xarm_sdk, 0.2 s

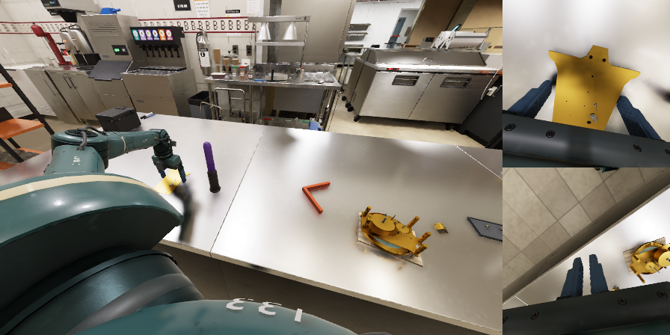R 439 -341 265, 0 0 -100, 0 100 0, 11. L 337 700 12, 0 0 -100, 36 -93 0, 102. Base. Head 38 38. Camera 97 52 527, 62 49 -61, 62 -79 0
right.set_servo_cartesian([438.6, -341.3, 265.1, 179.9, -0.2, -179.9])
right.set_gripper_position(88)
left.set_servo_cartesian([337.0, 699.7, 12.0, -180.0, 0.0, 21.0])
left.set_gripper_position(786)
base.move(0.0, 0.0, 0.0)
head.move(38.0, 38.0)

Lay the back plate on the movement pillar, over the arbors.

right.set_servo_cartesian([438.8, -340.8, 265.1, 179.9, -0.2, -179.9])
left.set_servo_cartesian([337.1, 699.6, 9.2, -179.5, 0.1, 21.0])
left.set_gripper_position(616)
base.move(0.1, -0.2, 0.0)
